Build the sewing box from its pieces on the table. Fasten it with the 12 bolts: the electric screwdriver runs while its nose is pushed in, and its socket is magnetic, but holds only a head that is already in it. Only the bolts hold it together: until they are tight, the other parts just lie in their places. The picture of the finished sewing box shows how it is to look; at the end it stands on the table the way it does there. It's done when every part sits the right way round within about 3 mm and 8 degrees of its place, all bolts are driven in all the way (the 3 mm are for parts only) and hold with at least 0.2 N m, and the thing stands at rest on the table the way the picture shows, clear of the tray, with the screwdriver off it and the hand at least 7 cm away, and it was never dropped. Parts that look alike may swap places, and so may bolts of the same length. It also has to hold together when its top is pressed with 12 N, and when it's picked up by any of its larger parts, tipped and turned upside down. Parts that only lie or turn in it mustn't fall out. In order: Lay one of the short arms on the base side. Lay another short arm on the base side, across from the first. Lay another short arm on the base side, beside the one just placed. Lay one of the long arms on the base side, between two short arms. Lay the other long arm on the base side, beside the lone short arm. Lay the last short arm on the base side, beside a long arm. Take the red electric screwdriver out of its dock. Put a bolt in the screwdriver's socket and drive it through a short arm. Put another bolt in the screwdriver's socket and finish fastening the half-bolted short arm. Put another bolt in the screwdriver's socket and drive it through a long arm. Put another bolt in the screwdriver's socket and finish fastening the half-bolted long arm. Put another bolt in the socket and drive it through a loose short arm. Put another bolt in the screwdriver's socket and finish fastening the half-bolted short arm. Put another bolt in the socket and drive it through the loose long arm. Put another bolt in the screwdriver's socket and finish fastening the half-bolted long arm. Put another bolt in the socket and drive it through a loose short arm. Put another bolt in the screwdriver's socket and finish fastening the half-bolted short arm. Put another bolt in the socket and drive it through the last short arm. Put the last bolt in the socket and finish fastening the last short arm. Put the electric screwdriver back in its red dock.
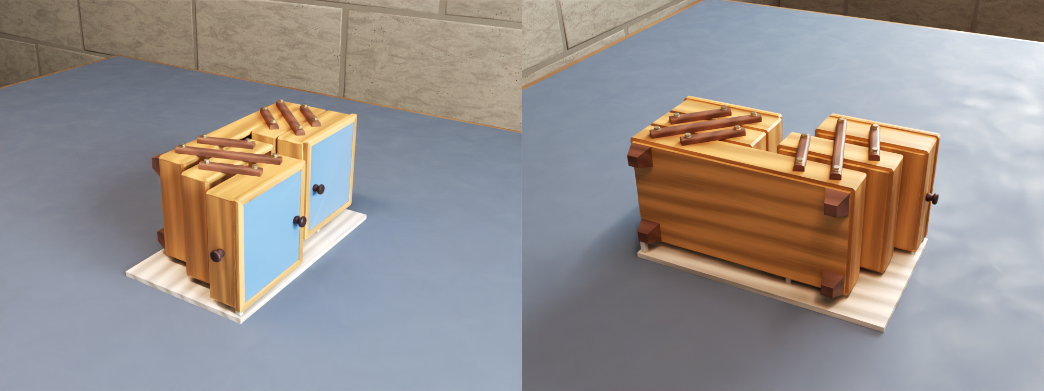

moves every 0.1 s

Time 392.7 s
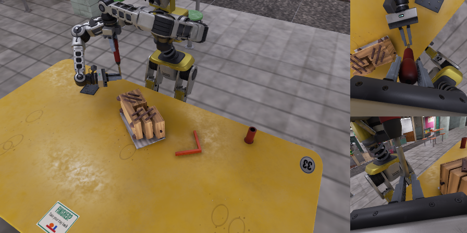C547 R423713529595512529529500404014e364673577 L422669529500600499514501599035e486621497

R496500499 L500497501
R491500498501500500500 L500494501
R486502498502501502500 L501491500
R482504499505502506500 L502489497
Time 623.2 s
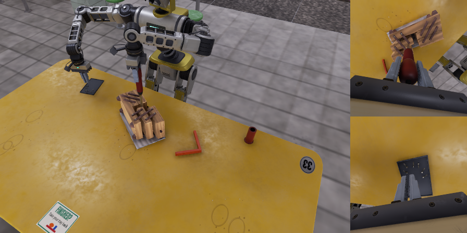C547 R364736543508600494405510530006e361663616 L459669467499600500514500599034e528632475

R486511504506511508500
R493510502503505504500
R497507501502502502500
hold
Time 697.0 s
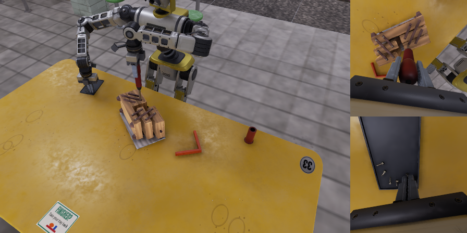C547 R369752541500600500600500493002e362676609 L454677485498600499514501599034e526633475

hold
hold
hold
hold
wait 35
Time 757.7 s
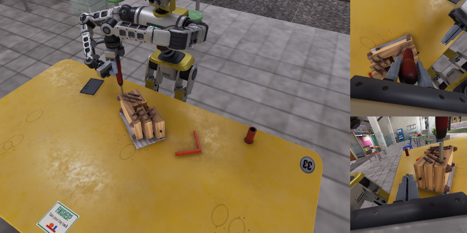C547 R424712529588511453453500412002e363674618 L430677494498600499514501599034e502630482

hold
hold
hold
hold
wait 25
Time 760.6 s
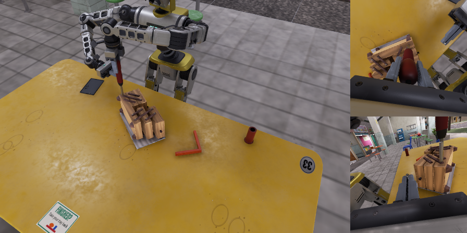C547 R424712529588511453453500412002e363674618 L430677494498600499514501599034e502630482

L500505500
L500503500
L500500500
L500497500
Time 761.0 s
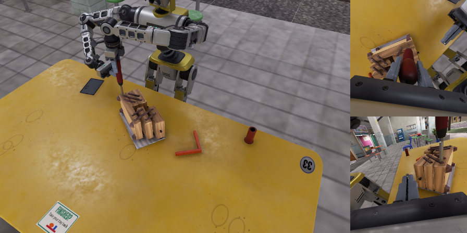C547 R424712529588511453453500412002e363674618 L430676494498600499514501599034e502629482

L500494500
L500489501
R500500500 L499481505
L498478512
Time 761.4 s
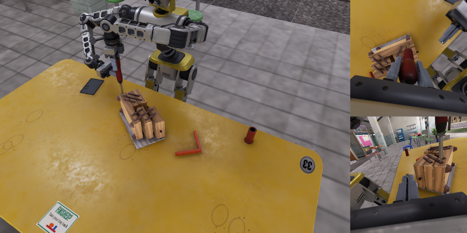C547 R423712528588511453453501412002e363674618 L430672494498600500514501599034e501627483

L496478522
L495480531
L493481539
L492482543
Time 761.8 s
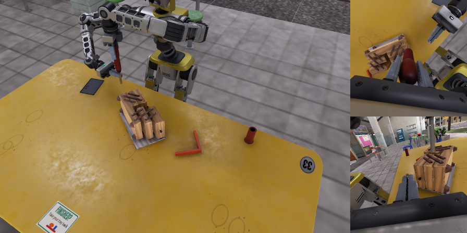C547 R423713528588511453453501412002e363674618 L428663507498600499514501599034e497622488

L491482545
L491483542
L492487535
L494492527
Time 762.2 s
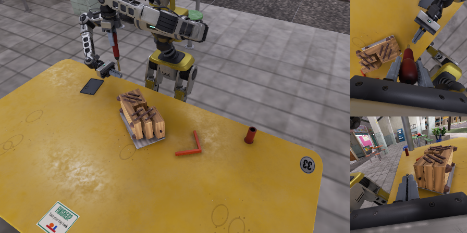C547 R423713528588511453453500412002e363674618 L424657524498600499514501599034e490617497

L497497516
L499500508
hold
L500500501
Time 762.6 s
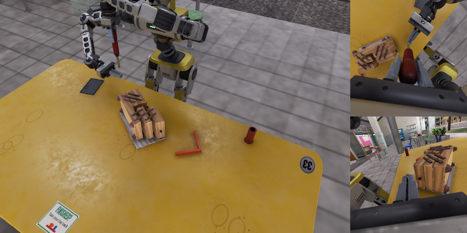C547 R423713528588511453453501412002e363674618 L423656529498600500514501599034e488616499

hold
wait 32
L500500500
L500503500
L500507500
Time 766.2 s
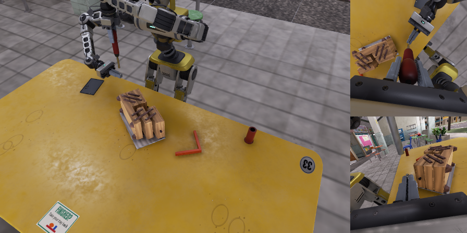C547 R423713528588511453453501412002e363674618 L423657529498600499514501599034e488616499

L500512500
L499516500
L500518500
L500516500
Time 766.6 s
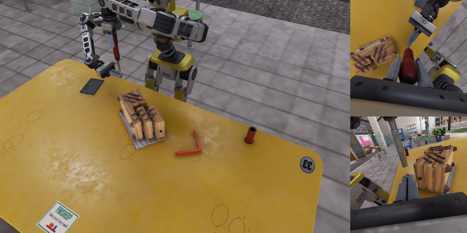C547 R423713528588511453453501412002e363674618 L423664529498600500514501599034e488619497

L500511500
L500507501
L500505501
L500505500
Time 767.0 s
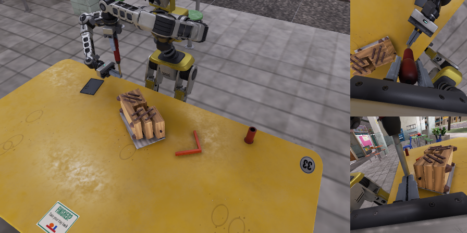C547 R423713528587511453453501412002e363674618 L423668529498600499514501599034e487621496

R500499500 L500506500
L500506501
L500506501
L500505500
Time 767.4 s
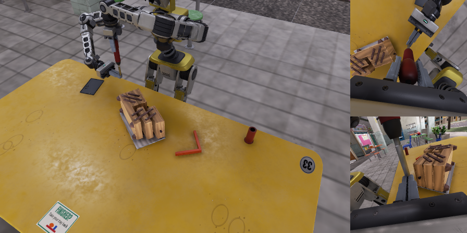C547 R423713528587512453452501412001e363674618 L423669529498600499514501599034e487622495

L500505500
hold
L500503501
L500501501
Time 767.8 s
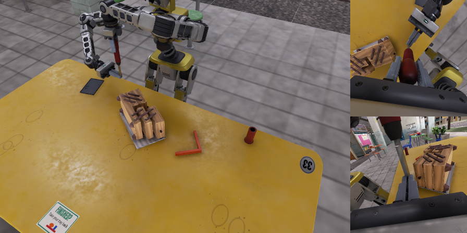C547 R423713528587512453452501412002e363674618 L423670529498600499514501599034e487622495

L500500501
L500499501
L500499500
L500499500
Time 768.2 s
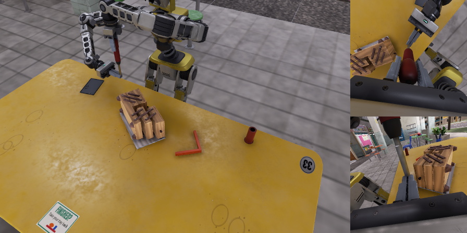C547 R423713528587511453452500412002e363674618 L423669529498600499514501599034e487621496

hold
hold
hold
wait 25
R500499500500500500514
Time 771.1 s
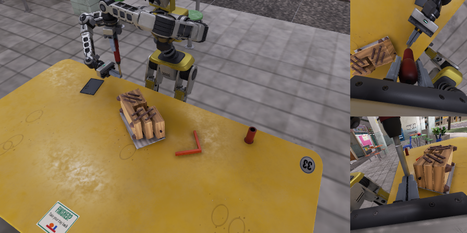C547 R423713528587512453453500412002e363674618 L423668529498600499514501599034e487621496

R500499500500500500512
hold
hold
hold
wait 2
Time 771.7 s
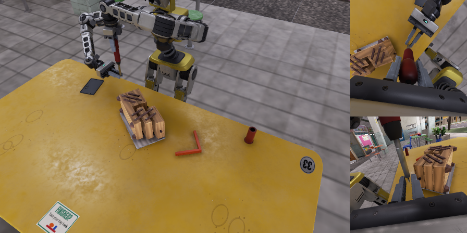C547 R423712528587511453453500412014e363674618 L423669529498600500514501599034e487621495

R499501501 L500497500
R496500503 L500496500
R490501505499499501500 L500493500
R484502508498499504500 L501490499
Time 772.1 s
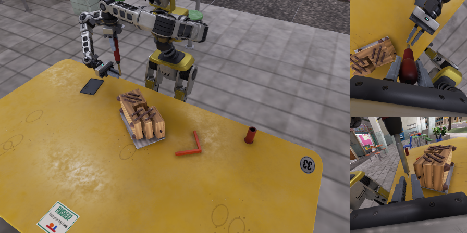C547 R420713530588512453453499412014e363673619 L423667529498600500514501599034e487621496

R479504508496498509500 L504488493
R477507507494496515500 L508489485
R477510504492494521500 L513493475
R478511503490493525500 L519497466e526500483
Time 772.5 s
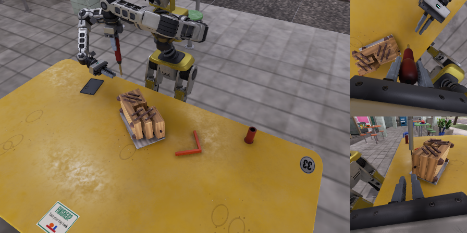C547 R411716533585529457462479410014e363669621 L427664521498600500514501599034e492620493

R477512502489493526500 L522500461
R477512502489492526500 L523500458
R476512502490490526500 L522502457
R476512503491488526500 L522503457
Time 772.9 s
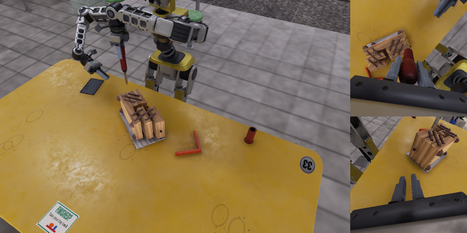C547 R401721534575554461487455412014e363666622 L436665503498600500514501599034e505622485

R476512503493486525500 L522503457
R476512503494485525500 L523503457
R476511503494484524500 L521504461
R476511503495483523500 L518506467
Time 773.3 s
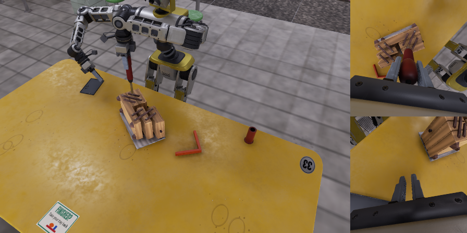C547 R390726535559575470525449418014e362665621 L446667486498600500514501599034e516626479

R475511503496482523500 L512505477
R474511504497481523500 L506504488
R474510505498480522500 L502503496
R475510504499479521495e497500491
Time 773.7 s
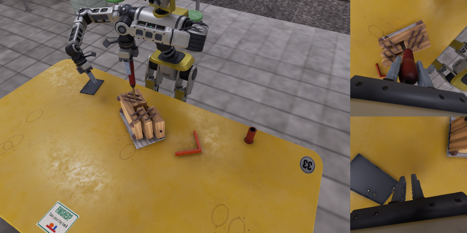C547 R379731537538591481562460433014e361666618 L448669481498600500514501599034e520629477

R475509504501479520500 L500499500e501498501
R475508504503478519500
R475509505504478518500
R475509504505479518500
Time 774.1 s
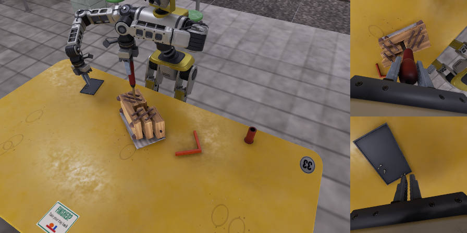C547 R368735539516599494589483457007e360666613 L448669481498600500514501599034e520628478

R478509503504481516500
R484511502503485512500
R490511502502491507500
R495509501501496504500
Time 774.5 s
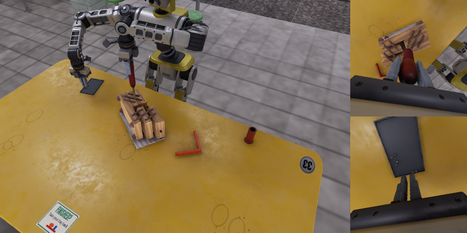C547 R362739539501600500597499474007e360668610 L448669481498600500514501599034e520628478

R498506501
hold
hold
hold
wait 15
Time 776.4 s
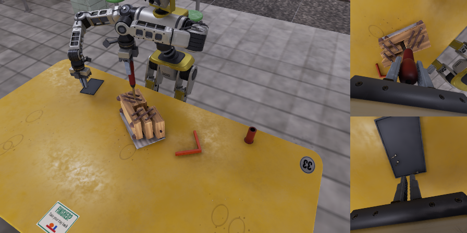C547 R362740540500600500597500474007e360668610 L448669481498600500514501599034e520628478

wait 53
R499500500500501500500
R498499502500504500500 L499500501
R497498504500510500500 L497502501
R496497507500516500500 L496503501
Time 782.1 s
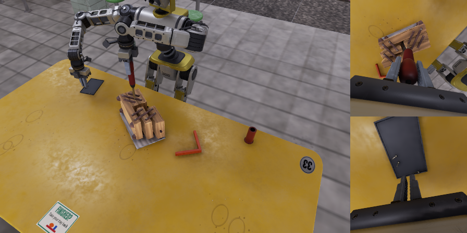C547 R361740540500600500595500467007e360668611 L448669481498600500514501599034e519628478

R495496508500521500500 L496504501
R494495510500525500500 L497503500
R493495510500526500505 L499503500
R493497510500526500500 L499502500
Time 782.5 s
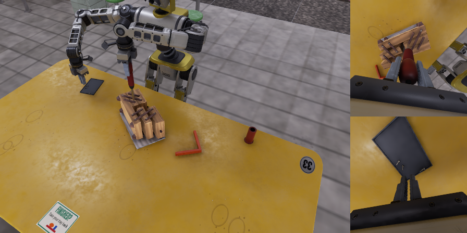C547 R358738544500600500578500437011e361666615 L446671481498600500514501599034e518629478

R495500509500522500500 L500502501
R496503507500517500497 L500501500
R497505504500511500500 L500501500
R498506502500505500500 L499501500
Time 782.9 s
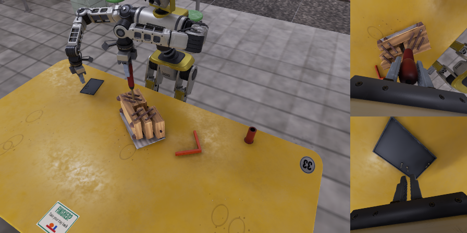C547 R356739547500600500559500419009e361665617 L446672481498600500514501599034e518630477

R500505501 L499501500
L500501500
R500501500 L500501500
L501502501
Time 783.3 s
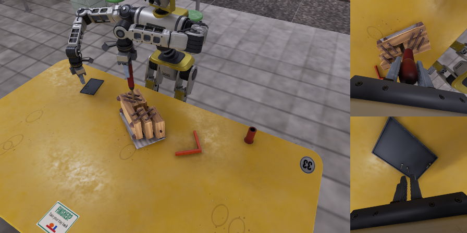C547 R356740547500600500558500418009e361666617 L446673481498600500514501599034e518630477

R500500500
L500500500
hold
hold
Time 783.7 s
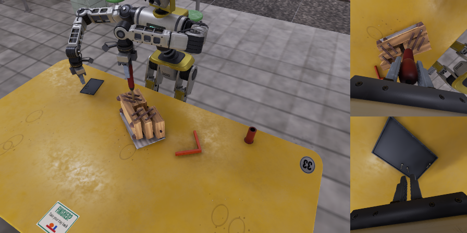C547 R356740547500600500558500418009e361666617 L446674481498600500514501599034e518630477

hold
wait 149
R500502500
R501505501500501500500 L500501500
R502510502 L500504500
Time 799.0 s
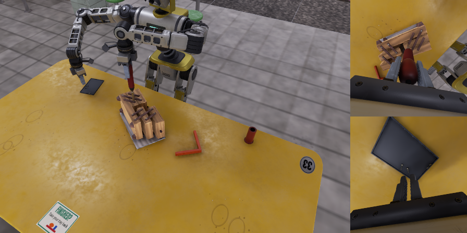C547 R357742548500600500557500418009e361666617 L446674481498600500514501599034e518631477

R503516503500502500500 L500506501
R503520503 L499507501
R502520502500502500500 L500508500
R502516501 L500508500
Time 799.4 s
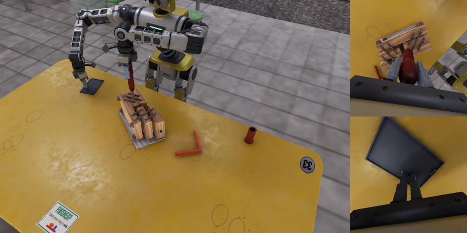C547 R358750549500600500555500416009e361668616 L446675481498600499514501599034e518631477

R501511501
R500507500
R500505499
R500504499 L500507499
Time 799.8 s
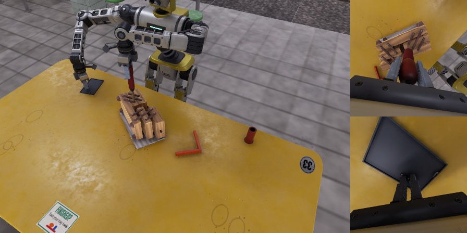C547 R358752549500600500555500416009e361669615 L446675482498600499514501599034e518631477

hold
R500504499500500499503 L499508499
R500504499500500499503
R500504499499500500497
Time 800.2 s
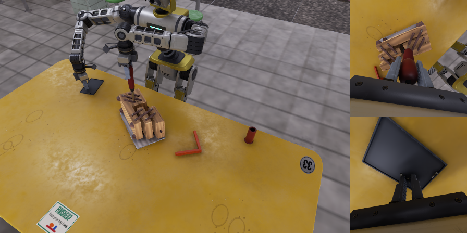C547 R358752549500600501555500416012e361669615 L446675481498600499514501599034e518631477

R500504500
hold
hold
R500504500500500499497
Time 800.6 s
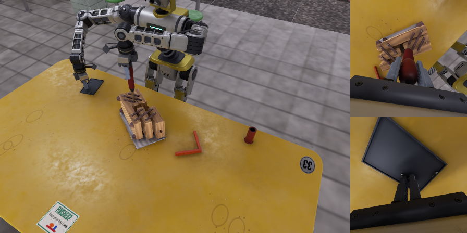C547 R358752549500600500555500416006e361669615 L446676481498600499514501599034e518631477

hold
hold
hold
L499507500
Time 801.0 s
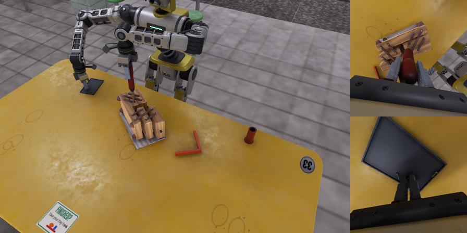C547 R358752549500600499554499416006e361669615 L446676481498600499514501599034e518631477

hold
hold
L499507499
hold
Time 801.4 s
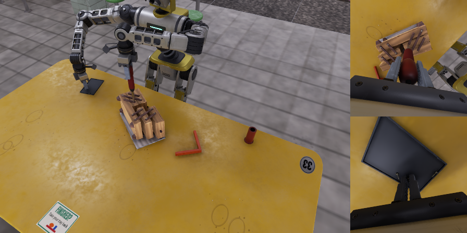C547 R358752549500600499554499416006e361669615 L446676481498600499514501599034e518631477

hold
L499507500
hold
hold
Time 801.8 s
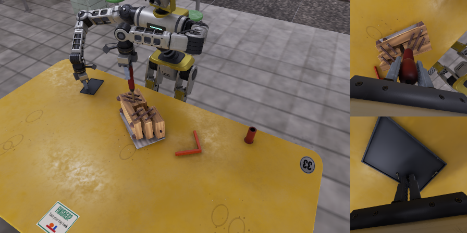C547 R358752549500600499554499416006e361669615 L446676482498600499514501599034e518632477

hold
L499507499
hold
hold
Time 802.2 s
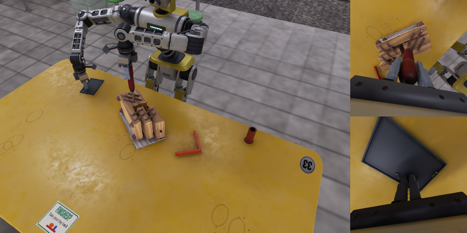C547 R358752549500600499554499416006e361669615 L446676481498600499514501599034e518632477

hold
L499507499
hold
hold
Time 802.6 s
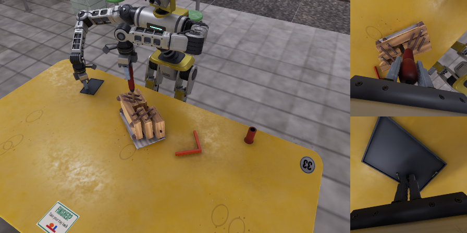C547 R358752549500600499554499416006e361669615 L446676481498600499514501599034e518632477

L500507500
hold
L500507499
hold
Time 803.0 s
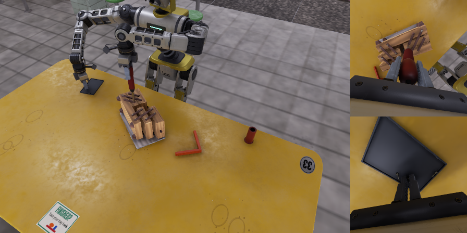C547 R358752549500600499554499416006e361669615 L446676481498600499514501599034e519632477

hold
hold
hold
hold
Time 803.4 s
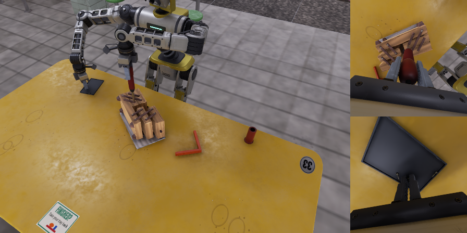C547 R358752549500600499554499416006e361669615 L446677481498600499514501599034e519632477

hold
hold
hold
hold
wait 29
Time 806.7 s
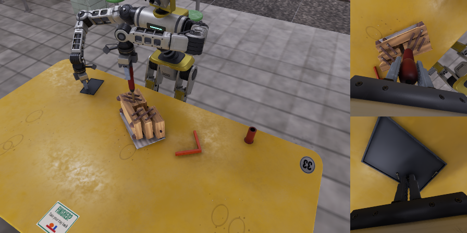C547 R358752548500600499554499416006e361669615 L446677481498600499514501599034e519632477

hold
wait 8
R501504501501499500504
L499505500
R500501499 L499503500
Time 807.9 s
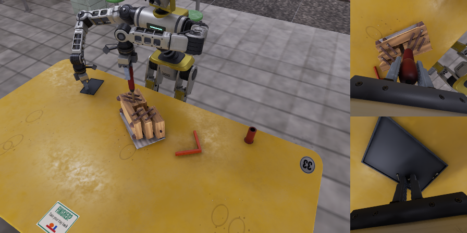C547 R358752549500600500555500416010e361669615 L446676481498600499514501599034e518632477

L499500500
R500498499 L500497500
R500494499 L500494500
R499489500 L499490501
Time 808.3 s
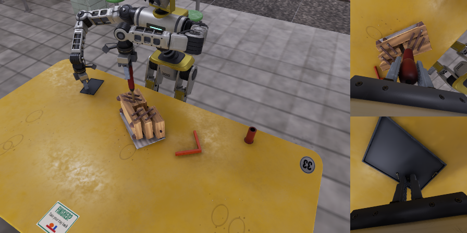C547 R358751548500600500555500417010e361669615 L446675481498600500514500599034e518631477

R499483500 L498483504
R498479500 L495481510
R498477498 L491481517
R497479497 L486482526
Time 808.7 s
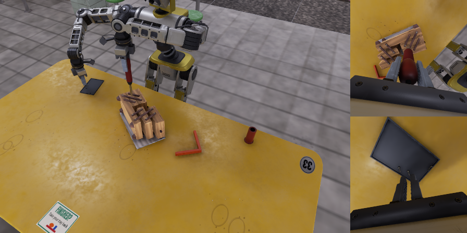C547 R357742548500600500555500417010e361666617 L443667487498600500514501599034e515628479

R497486498 L483485534
R498494499 L481487540
R499500499 L481488542
R499503499 L481488542
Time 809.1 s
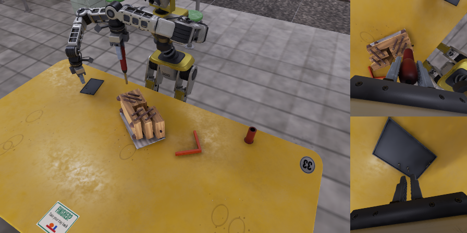C547 R357739547500600500555500417010e361666617 L435662504498600499514501599034e506623484

L482488541
L482489541
L480488540
L481490536
